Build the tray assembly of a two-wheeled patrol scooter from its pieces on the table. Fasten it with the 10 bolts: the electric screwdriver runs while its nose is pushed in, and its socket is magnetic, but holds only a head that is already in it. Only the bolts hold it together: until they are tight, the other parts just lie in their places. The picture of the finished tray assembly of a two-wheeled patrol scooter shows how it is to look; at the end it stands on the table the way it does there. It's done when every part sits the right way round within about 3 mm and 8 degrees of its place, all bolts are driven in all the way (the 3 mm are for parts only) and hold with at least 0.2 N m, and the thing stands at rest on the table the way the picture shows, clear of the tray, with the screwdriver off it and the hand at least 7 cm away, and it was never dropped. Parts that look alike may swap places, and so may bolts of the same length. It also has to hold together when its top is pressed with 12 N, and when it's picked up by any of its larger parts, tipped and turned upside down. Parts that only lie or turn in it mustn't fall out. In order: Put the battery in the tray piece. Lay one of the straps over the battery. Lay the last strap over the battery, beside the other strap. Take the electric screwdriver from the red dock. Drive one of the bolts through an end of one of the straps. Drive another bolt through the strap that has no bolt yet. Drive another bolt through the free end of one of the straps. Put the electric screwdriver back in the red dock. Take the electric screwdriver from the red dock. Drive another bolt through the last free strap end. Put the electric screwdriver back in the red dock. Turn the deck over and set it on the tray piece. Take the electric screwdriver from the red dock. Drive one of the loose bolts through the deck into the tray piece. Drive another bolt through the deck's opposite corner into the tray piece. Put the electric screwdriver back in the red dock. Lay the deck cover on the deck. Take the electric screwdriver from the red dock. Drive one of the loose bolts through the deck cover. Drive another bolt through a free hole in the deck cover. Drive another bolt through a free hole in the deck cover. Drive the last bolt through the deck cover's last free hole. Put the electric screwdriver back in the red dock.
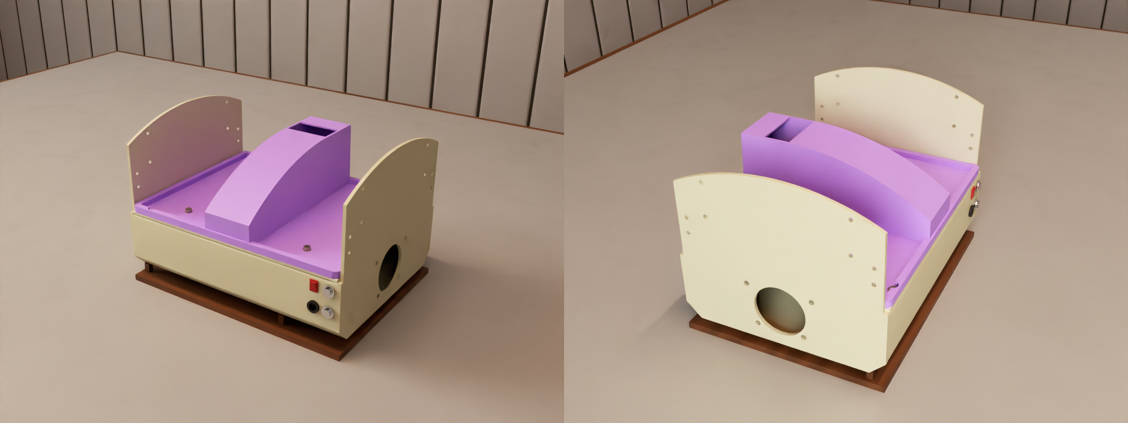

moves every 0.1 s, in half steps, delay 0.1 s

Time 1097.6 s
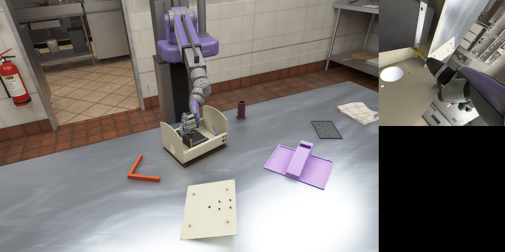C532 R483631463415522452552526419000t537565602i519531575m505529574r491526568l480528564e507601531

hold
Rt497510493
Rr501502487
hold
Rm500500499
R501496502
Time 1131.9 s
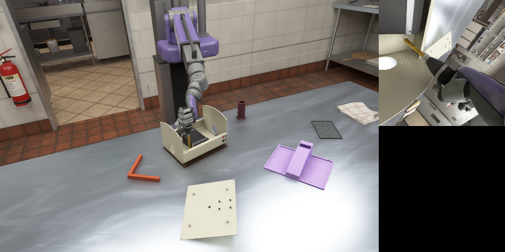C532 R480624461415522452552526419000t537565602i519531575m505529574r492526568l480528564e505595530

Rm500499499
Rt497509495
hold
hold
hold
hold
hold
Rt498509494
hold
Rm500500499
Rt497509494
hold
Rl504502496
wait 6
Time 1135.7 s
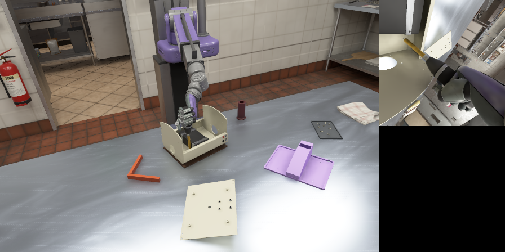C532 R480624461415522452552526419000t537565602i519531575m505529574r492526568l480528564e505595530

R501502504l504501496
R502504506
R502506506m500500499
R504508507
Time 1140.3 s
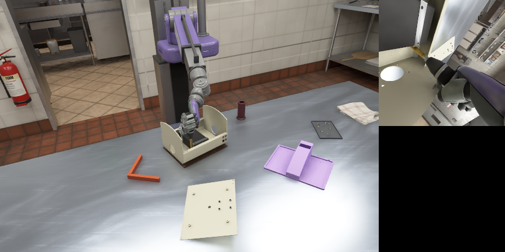C532 R482631463415522452552526419000t536565601i519531575m506529574r492526568l480529564e506601531

R500500500
Rm500501499
hold
Rt498509495
hold
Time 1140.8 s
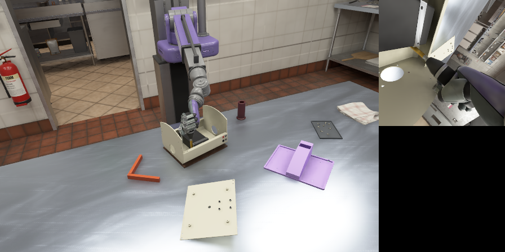C532 R482631463415523452552526419000t537565602i519531575m505529574r492526568l480529564e506601531

Rm500500499r500503486
hold
hold
R501498502
Rm500499499
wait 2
R499496503
R499492503
R499490503
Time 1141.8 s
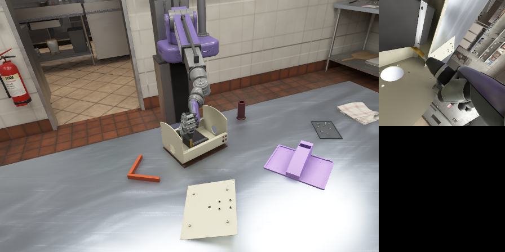C532 R482631463415522452552526419000t537565602i519531575m505529574r492526568l480529564e506601531

R501492502
hold
hold
hold
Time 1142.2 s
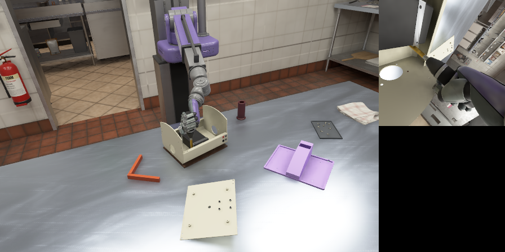C532 R483630463415522452552526419000t537565602i519531575m505529574r492526568l480529564e507601531

hold
hold
hold
hold
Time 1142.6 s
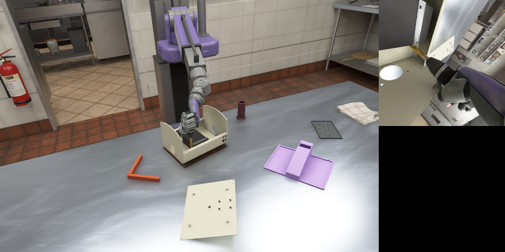C532 R483630463415522452552526419000t537565602i519531575m505529574r492526568l480529564e507601531

Rt497510494
hold
R499498504
R499500504
R501502502r500502486
R500502500m500500498
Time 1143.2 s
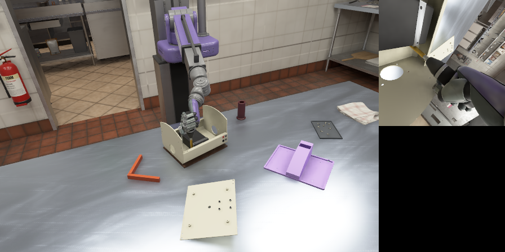C532 R483631463415522452552526419000t537565602i519531575m505529574r492526568l480529564e507601532

hold
R499500503
hold
hold
hold
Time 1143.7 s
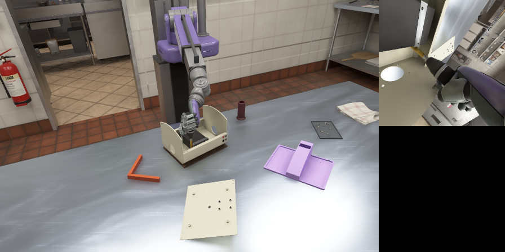C532 R483631463415522452552526419000t537565602i519531575m506529574r492526568l480529564e507601531

Ri501499477m501500499
Rt496510493
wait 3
Rt497509494m500500499
hold
Rm499501499
R501496502
R501494502
R498492501m500500499
R496494499t497508495
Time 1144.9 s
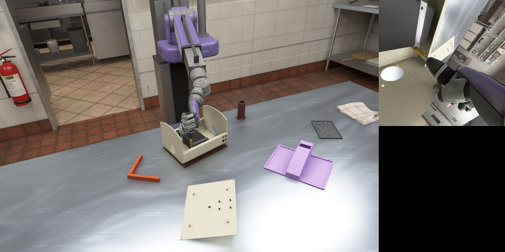C532 R483631463415522452552526419000t537566601i519531575m505529574r492526568l480529564e507601532

hold
hold
hold
Rm500499499
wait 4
Rt498508495
Rl504500495
R499500503i500499477
R499502503
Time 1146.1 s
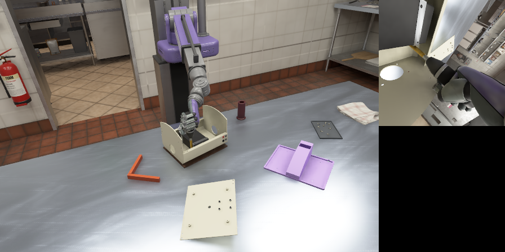C532 R482631463415522452552526419000t537566601i519531575m505529574r492526568l480528564e506601531

R498502501r500503485
Rl504501496
R498500501m501500499
hold
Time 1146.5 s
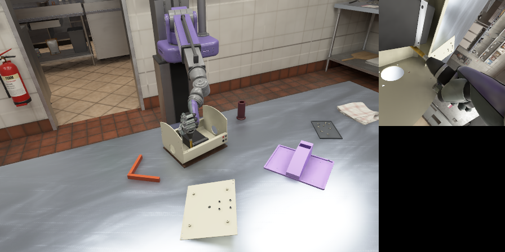C532 R482631463415523453552526419000t537566601i519531575m505529574r492526568l480528564e506601531

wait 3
Rm500500499
hold
Rl504502496
Rt497508495m499500499
hold
hold
R501498502
hold
R500496500m500501499
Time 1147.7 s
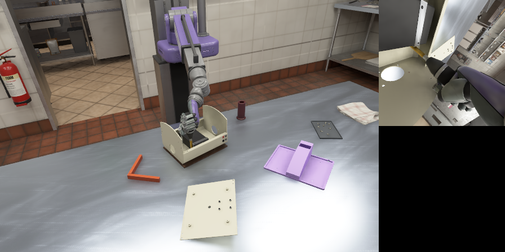C532 R482631463415523453552526419000t537566601i519531575m505529574r492526568l480529564e506601531

R498492501
R498486501t496508496
R496478499m501500499
R493474498
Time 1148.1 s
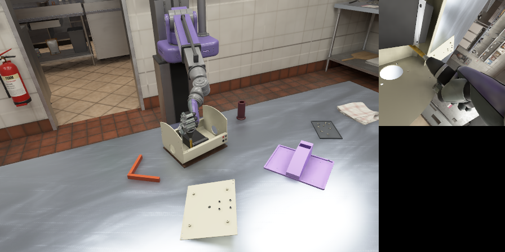C532 R482629463415522452552526419000t537565602i519531575m505529574r492526568l480529565e506600531

R490474497
R490474497
R492478496
R492484496
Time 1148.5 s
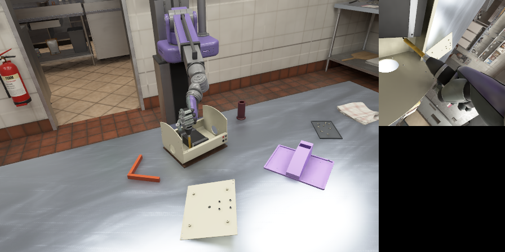C532 R480625462415522452552526419000t536565602i519531575m506529574r492526568l480529565e505596530

Rm500499499l504501495
hold
hold
hold
Rt497509494
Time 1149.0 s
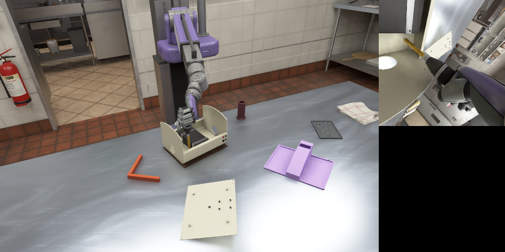C532 R480624461415522452552526419000t537565602i519531575m505529574r492526568l480529564e504595530

hold
hold
Rm499500499
Rt498508495
hold
hold
hold
hold
Rm501500499
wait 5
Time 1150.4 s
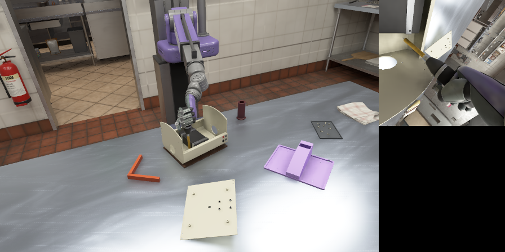C532 R480624461415522452552526419000t537565602i519531575m506529574r492526568l480529564e504595530

hold
Rt497508495
Ri501499477
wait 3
Rm500501499
Rl504500495
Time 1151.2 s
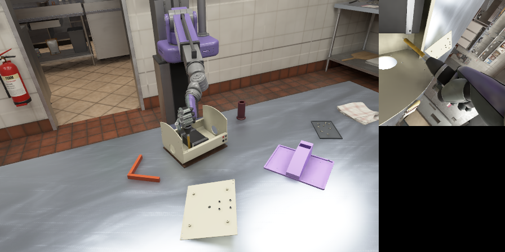C532 R480624461415522452552526419000t537565602i519531575m506529574r492526568l480529564e504595530

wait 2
Rr499502486
hold
Rm499500499
Rl504501496
Ri500499477
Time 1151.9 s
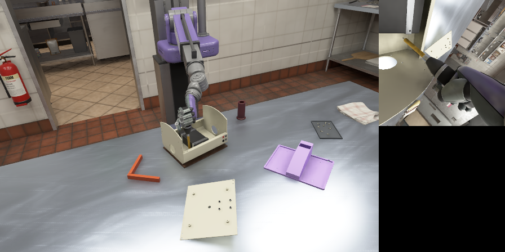C532 R480624461415522452552526419000t537565602i519531575m505529574r491526568l480528564e504595530

Rm500499499
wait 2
Rt496508495
Rm501500499l504502496
hold
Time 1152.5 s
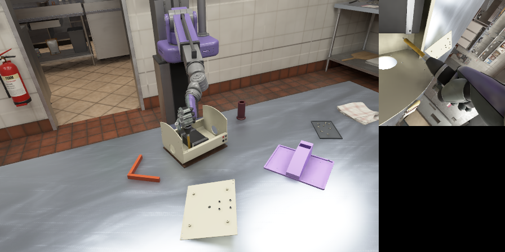C532 R480624461415522452552526419000t536566601i519531575m505529574r491526568l480528564e504595530

Rr500503485
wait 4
Rt497508495l504501495
hold
hold
hold
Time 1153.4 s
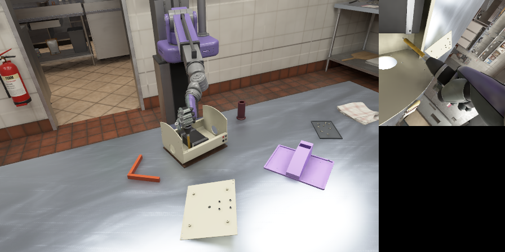C532 R480624461415522452552526419000t536566601i519531575m506529574r492526568l480529564e504595530

hold
Rt498508495m499500499
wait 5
Rm501500499
hold
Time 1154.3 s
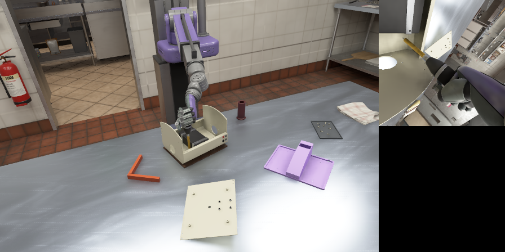C532 R480624461415522452552526419000t537566601i519531575m505529574r492526568l480529564e504595530

hold
hold
hold
Rm500501499
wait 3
Rm500500499
R501498504
R501500504r500502486
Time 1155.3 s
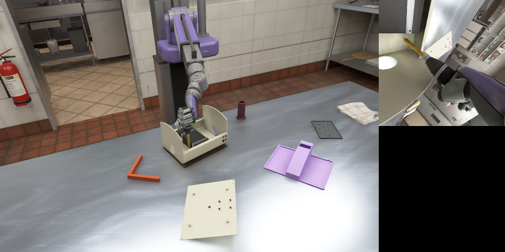C532 R480624461415522452552526419000t537566601i519531575m506529574r492526568l480529564e504595530

R504504505
R504506505
R504506507m500499499
R504506507t497508495
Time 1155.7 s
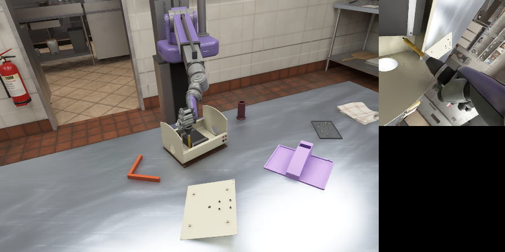C532 R481625462415522452552526419000t537566601i519531575m506529574r492526568l480529564e505597531

R504506507i501499477
R504506507
R504506507
R502508506
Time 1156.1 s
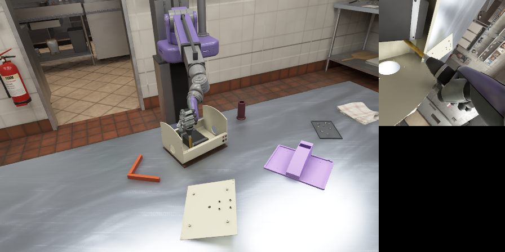C532 R482627463415522452552526419000t537566601i519531575m506529574r492526568l480529564e506598531

R501508504l504500495
R501506502
R501506502
R499506503
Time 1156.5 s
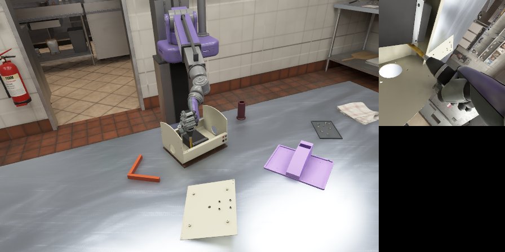C532 R482629463415522452552526419000t537566601i519531575m506529574r492526568l480528564e506599532

R499506503
R499504503
R499504503l504501496
R501504502m500500499
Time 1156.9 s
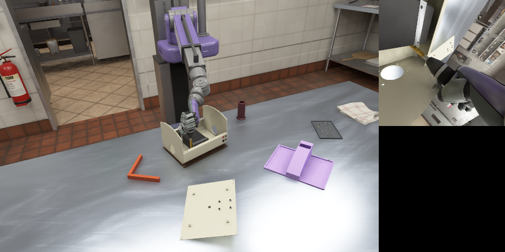C532 R482631463415522452552526419000t537566601i519531575m506529574r492526568l480528564e506601532

hold
R499496503
R498496501t496509495i500499477
Rl504502496
